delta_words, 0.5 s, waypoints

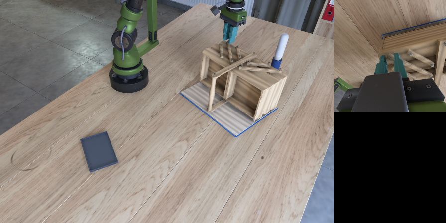R 253 578 1031, 0 100 0, 58 0 -81, 20. Camera 1533, 0 69 72, 100 -1 0

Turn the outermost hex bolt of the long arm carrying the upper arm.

R left 1 ccw 60
